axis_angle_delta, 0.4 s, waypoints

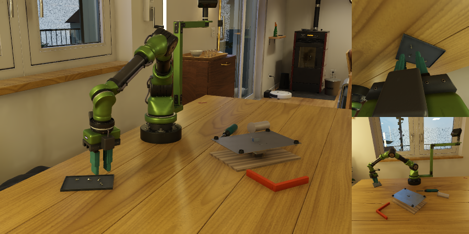R 62 -478 815, -12 6 -99, -41 -91 0, 28. Camera 716 -1305 1244, -43 87 -26, 90 45 1

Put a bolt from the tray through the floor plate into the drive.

position: -0.1 -0.1 -0.5; rotation: -0.84 0.00 0.54 0.1
